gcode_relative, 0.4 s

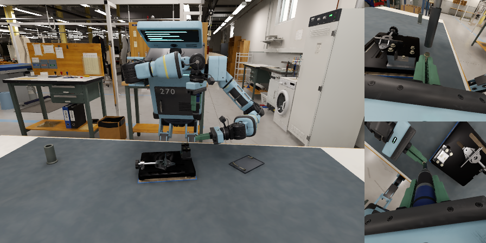R 419 127 1020, 0 0 -100, 86 -51 0, 31. L 417 140 861, 9 -98 -17, -100 -8 -5, 4. Base. Camera 1337 122 1271, -94 -6 -33, -7 100 1

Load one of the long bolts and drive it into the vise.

T1 G91 G1 X0.0 Y0.0 Z0.0 A0.0 B0.0 C0.0 S0.2
T2 G91 G1 X-2.1 Y-8.9 Z-0.4 A-2.9 B1.1 C0.4 S0.0
